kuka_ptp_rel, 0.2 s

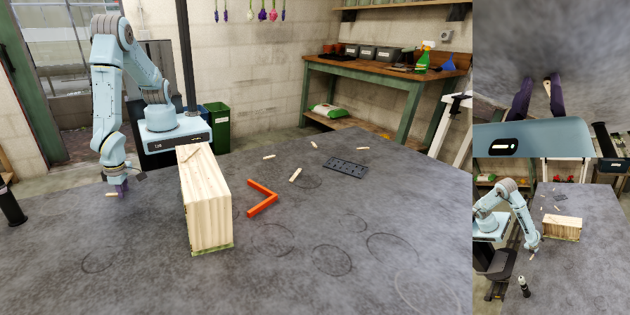R joints 23 46 -4 113 -3 24 79, 479 -215 13, -1 -3 -100, 91 -40 0, 30. Torso joints 490. Base. Camera 1273 -123 521, -81 34 -48, 40 92 -2

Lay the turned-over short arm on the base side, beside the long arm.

PTP_REL {A1 -0.23, A2 -1.33, A3 -0.24, A4 -0.19, A5 -0.42, A6 1.75, A7 -0.47}
GRIP(30.1)
